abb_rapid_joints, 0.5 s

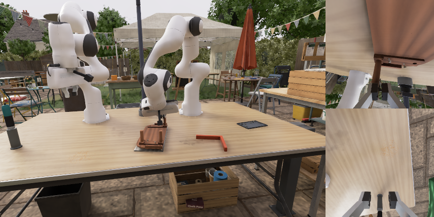R joints 26 -11 -22 140 -5 50 -66, 520 -329 271, 0 0 -100, 96 -28 0, 30. L joints 28 22 10 127 5 68 -156, 372 86 94, -55 25 -80, -24 -96 -14, 6. Camera 1301 -38 380, -96 13 -25, 14 99 -3
T_ROB_R: MoveAbsJ [26.1,-11.0,-22.0,139.9,-5.1,50.4,-66.1], vmax, fine, tool0;
T_ROB_R: g_MoveTo 30.3;
T_ROB_L: MoveAbsJ [27.5,22.2,10.4,126.6,4.8,67.8,-156.4], vmax, fine, tool0;
T_ROB_L: g_MoveTo 6.1;

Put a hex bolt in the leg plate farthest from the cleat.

T_ROB_R: MoveAbsJ [26.1,-11.0,-22.0,139.9,-5.1,50.5,-66.1], vmax, fine, tool0;
T_ROB_L: MoveAbsJ [27.5,23.3,10.4,126.8,4.6,66.1,-156.4], vmax, fine, tool0;
T_ROB_L: g_MoveTo 0.4;
